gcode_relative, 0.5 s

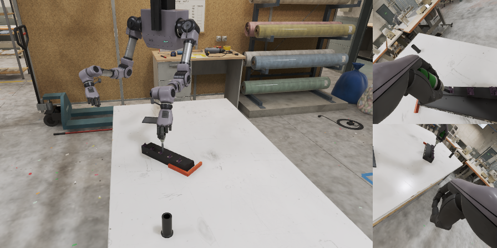R 500 -229 143, -1 0 -100, 50 87 -1, 0, tips 16 41 108, 21 50 109, 5 44 70, -11 41 62, -27 38 56. L 632 372 162, -6 -4 -100, -92 -38 7, 27, tips 15 -25 124, 22 -68 125, 5 -68 125, -12 -43 56, -28 -40 51. Base. Camera 1629 1040 831, -79 -42 -45, -47 88 2

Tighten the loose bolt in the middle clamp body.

T1 G91 G1 X0.0 Y0.0 Z0.0 A0.0 B0.0 C0.0 S0.4
T2 G91 G1 X3.4 Y3.3 Z6.3 A-1.6 B0.2 C0.0 S12.5
